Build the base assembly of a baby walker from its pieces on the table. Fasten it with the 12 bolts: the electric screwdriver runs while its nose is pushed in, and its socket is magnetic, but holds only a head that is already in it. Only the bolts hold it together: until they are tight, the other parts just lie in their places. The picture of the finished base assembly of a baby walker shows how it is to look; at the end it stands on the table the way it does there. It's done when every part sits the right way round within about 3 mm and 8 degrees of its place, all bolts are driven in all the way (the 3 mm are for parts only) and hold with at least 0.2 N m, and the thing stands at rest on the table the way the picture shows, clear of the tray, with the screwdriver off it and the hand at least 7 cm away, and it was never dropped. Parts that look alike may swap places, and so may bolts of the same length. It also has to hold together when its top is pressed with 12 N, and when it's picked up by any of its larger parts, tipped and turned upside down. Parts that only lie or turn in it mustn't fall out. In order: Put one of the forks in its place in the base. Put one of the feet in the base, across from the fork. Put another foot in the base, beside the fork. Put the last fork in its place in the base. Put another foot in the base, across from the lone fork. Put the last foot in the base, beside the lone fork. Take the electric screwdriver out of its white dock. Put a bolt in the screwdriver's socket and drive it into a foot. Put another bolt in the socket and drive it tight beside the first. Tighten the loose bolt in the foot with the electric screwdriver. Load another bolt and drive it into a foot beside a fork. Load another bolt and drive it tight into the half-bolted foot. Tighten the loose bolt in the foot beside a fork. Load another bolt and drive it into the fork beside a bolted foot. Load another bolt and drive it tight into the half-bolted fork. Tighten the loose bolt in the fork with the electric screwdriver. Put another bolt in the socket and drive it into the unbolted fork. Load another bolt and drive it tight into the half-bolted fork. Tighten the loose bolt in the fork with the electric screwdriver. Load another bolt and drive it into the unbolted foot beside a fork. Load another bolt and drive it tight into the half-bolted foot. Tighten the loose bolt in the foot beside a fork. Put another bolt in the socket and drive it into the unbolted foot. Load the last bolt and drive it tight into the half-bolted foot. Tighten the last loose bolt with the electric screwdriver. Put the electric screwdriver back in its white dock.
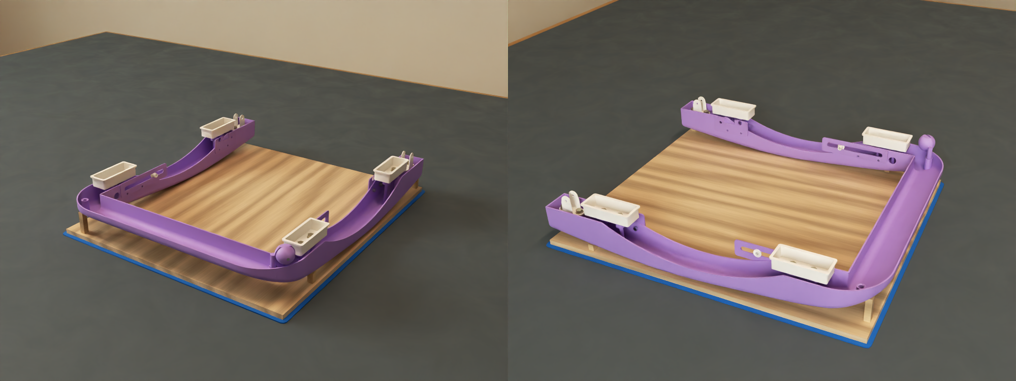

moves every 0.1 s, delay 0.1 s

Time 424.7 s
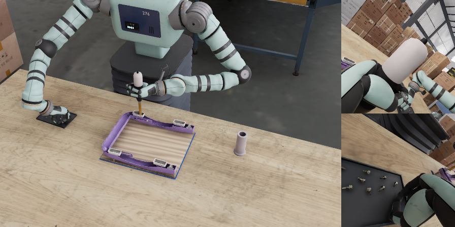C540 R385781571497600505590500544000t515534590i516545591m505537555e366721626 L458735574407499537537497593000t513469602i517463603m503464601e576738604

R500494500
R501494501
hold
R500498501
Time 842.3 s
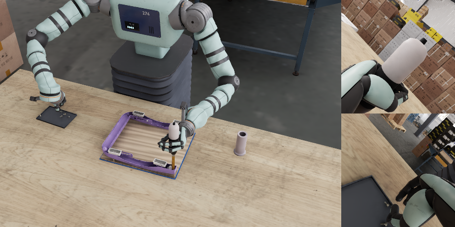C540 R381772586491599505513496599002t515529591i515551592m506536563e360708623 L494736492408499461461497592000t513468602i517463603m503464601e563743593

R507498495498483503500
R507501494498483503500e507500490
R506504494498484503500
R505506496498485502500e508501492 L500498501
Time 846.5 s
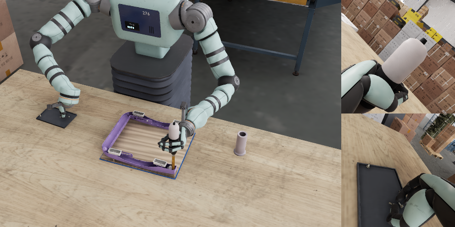C540 R382778580483598494465500594002t515529591i515551592m506536563e365709618 L494736492408499461461497592000t513468602i517463603m503464601e563743593

R498504501
R500503501
R500502501
R500502501500500499500
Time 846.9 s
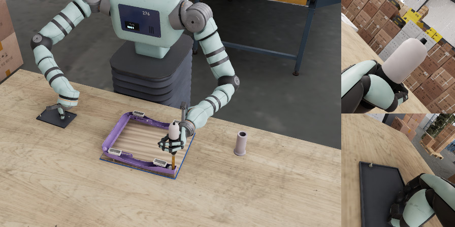C540 R382780580483598494465500594002t515529591i515551592m506536563e365711619 L494736492408499461461497592000t513468602i517463603m503464601e563743593

R501501501
R501501502
hold
hold
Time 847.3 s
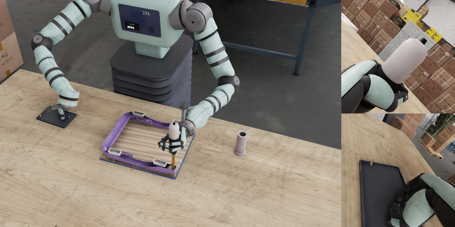C540 R382781580484599494465500594002t515529590i515550591m506536563e365712619 L494736492408499461461497592000t513468602i517463603m503464601e563743593

Rt499499501
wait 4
Ri500501501
Rt499502501i500497501
Rt499504501i500496501
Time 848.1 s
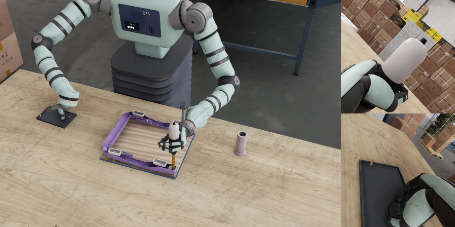C540 R382781580484599494465500594002t515529590i515550591m506536563e365712619 L494736492408499461461497592000t513468602i517463603m503464601e563743593

Ri501495500
Rt500503500i501495500
Rt500503500i500496500
Rt500500501i500499500
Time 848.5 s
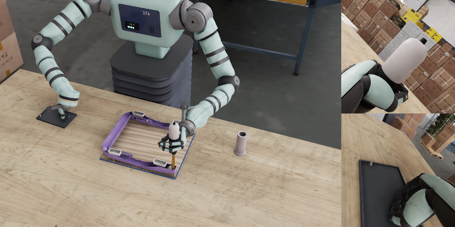C540 R382781580484599494465500594000t515533590i516544592m506536563e365712619 L494736492408499461461497592000t513468602i517463603m503464601e563743593

Rt500500499i500499499m500500499
Rt501501498i501498498m500500497
hold
Rt500502499i500497499m500500497
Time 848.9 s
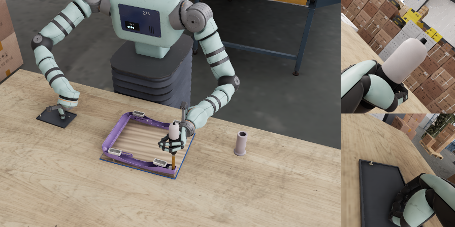C540 R382781580484599494465500594000t515533589i516544591m506537561e365712619 L494736492408499461461497592000t513468602i517463603m503464601e563743593

Ri500498500m500500497
hold
Rm500500497
R499499500
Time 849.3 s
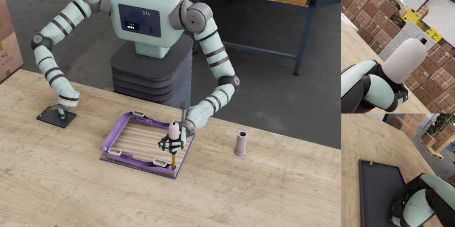C540 R382781580484599494465500594000t515532589i516543591m506537557e365712619 L494736492408499461461497592000t513468602i517463603m503464601e563743593

hold
R500498501t501503499m500501499
R501497501
R500495500i500498499
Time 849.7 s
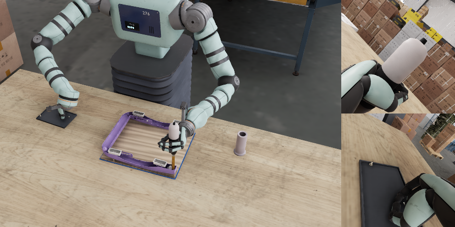C540 R382781580484599494465500594000t515533589i516544591m506537555e365711619 L494736492408499461461497592000t513468602i517463603m503464601e563743593

R500494501
R500495501
R500496501t500503499
hold
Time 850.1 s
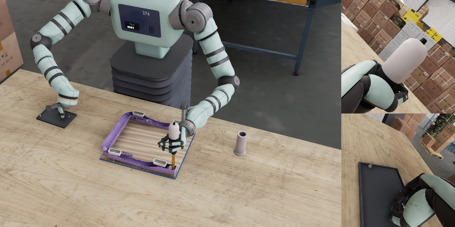C540 R382779580484599494465500594000t515533590i516544591m506538555e365710619 L494736492408499461461497592000t513468602i517463603m503464601e563743593

hold
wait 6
Ri500497498
hold
hold
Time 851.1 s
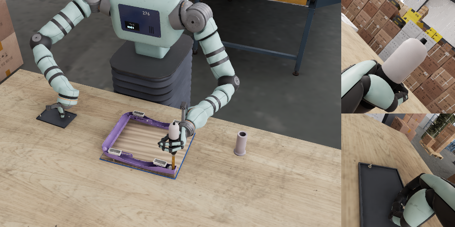C540 R382779580484599494465500594000t515533590i516544592m506538555e364710619 L494736492408499461461497592000t513468602i517463603m503464601e563743593

hold
Ri501497498
hold
hold
hold
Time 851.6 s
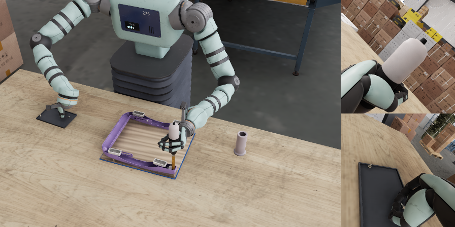C540 R382779580484599494465500594000t515533590i516544591m506538555e364710619 L494736492408499461461497592000t513468602i517463603m503464601e563743593

hold
hold
hold
hold
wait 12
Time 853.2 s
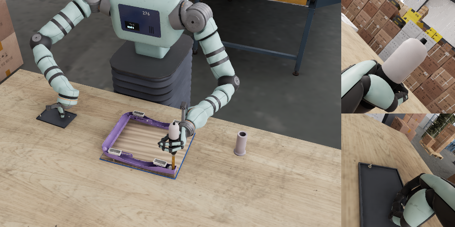C540 R382779580484599494465500594000t515533590i516544591m506538555e364710619 L494736492408499461461497592000t513468602i517463603m503464601e563743593

hold
hold
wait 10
Ri500496498
Rt501507496i501492495
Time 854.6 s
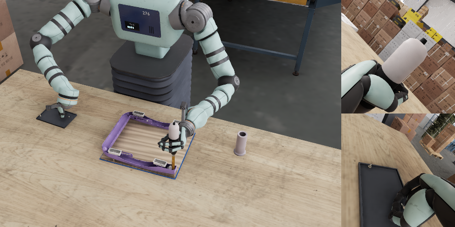C540 R382779580484599494465500594000t515533590i516544591m506538555e364710619 L494736492408499461461497592000t513468602i517463603m503464601e563743593

R500498501t502511494i502489492m500500499
R500497501
R500497501t502512494i502489492m500500498
R500497501
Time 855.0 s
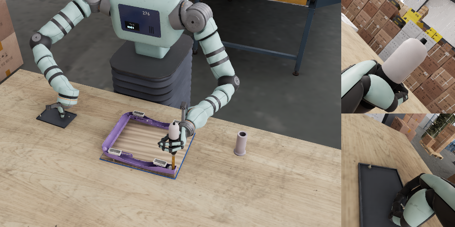C540 R382779580484599494465500594000t515533590i516543591m506538554e364710619 L494736492408499461461497592000t513468602i517463603m503464601e563743593

R500496501
R500495501
R500495501
R500495501
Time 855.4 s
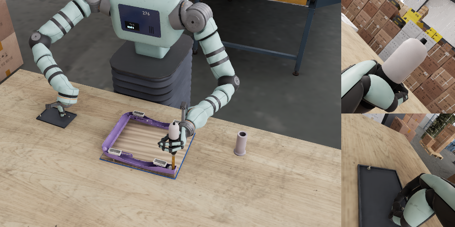C540 R382777580484599494465500594000t514533590i516544592m506538553e364709618 L494736492408499461461497592000t513468602i517463603m503464601e563743593

hold
hold
hold
hold
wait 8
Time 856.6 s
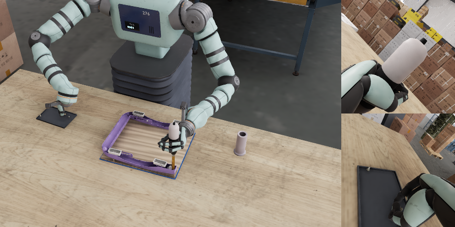C540 R382777580484599494465500594000t514533590i516544592m506538553e364708618 L494736492408499461461497592000t513468602i517463603m503464601e563743593

hold
hold
hold
Rt502511494
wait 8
R500498501 L500498501
R501497501500501500500 L500497501
R503497500499503500500 L500494501
R505496500499506499500 L500491502e503497496
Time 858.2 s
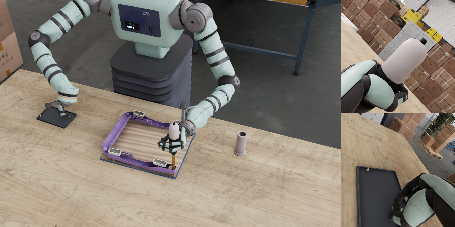C540 R382776580484599494467500594000t514533590i516544592m506538553e364708618 L494736492408499461461497592000t513468602i517463603m503464601e563743593

R507494500498510498500 L499488502
R510494500497513497500 L499487502501500499500
R512494499497516496500 L496485503502501499500
R512495499497517496500 L491484505503502499500
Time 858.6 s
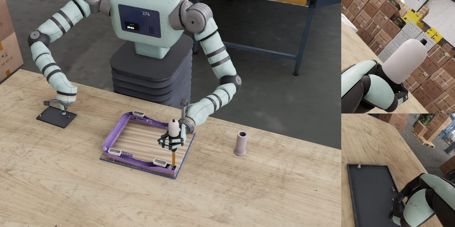C540 R386775579486599493483504598000t515533590i516544592m506538553e363706617 L494732492408499461461496592000t513468602i517463603m503464601e564742592

R512495498497517496500 L485483507506502499500
R513495498497517496500 L479482510508503499500e506487483
R513496498497517496500 L476481512509505500500
R512497498496518496500 L473479513510506500500
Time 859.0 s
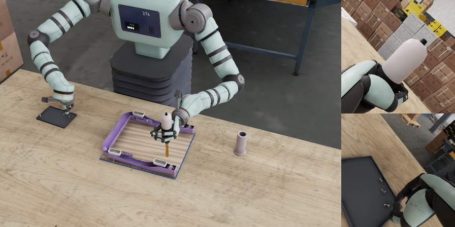C540 R392773578490599492509509599000t515533590i516544592m506538553e363706617 L486725496407503465464487593000t513468602i517463603m503464601e566738587

R512498499496518497500 L472481514511506499500
R513499499497517496500 L472484514511505499500
R514499499497517496500 L472489514511505499500e491488480
R514499499496517496500 L471494514511506500500
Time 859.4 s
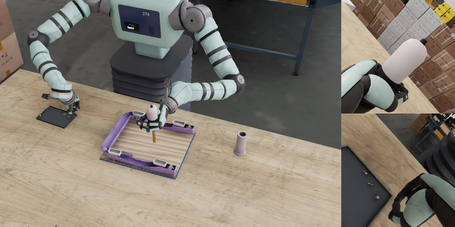C540 R398773577492599489536513592000t515534590i516544592m506538553e362707619 L474719501404507473472472592000t513468602i517463603m503464601e565732579

R514499499496517496500 L471499514511506500500
R513500499497517496500 L471504514511506499500
R513499498496517496500 L471507514511506499500e484497486
R513500499496517496500 L470508514511506500500
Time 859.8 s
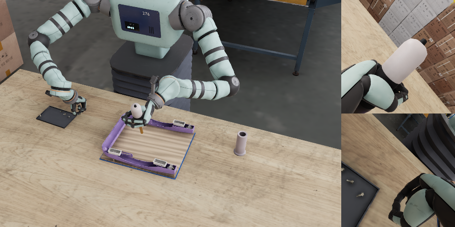C540 R404773575494599486560515579000t515534590i516544592m506538553e361710622 L461721507402511483480457588000t513468602i517463603m503464601e559730573

R513500499496517496500 L470508515511505500500
R513499499497517496500i503488491 L472508514511505499500
R514499500497517496500e499512511 L472508514511506499500e481496488
R514499499496517496500 L471507514512506500500
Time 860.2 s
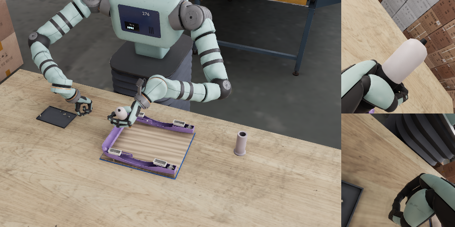C540 R410774574495598482579514559000t515534590i516544592m506538553e360713627 L447725513401512493487442581000t513468602i517463603m503464601e550731568

R513499498496518496500 L471507514512505500500
R513499498496518496500 L471508514511505499500
R513500498496517496500 L473511513510505499500
R514501498497517496500 L474513512510505500500t508483493
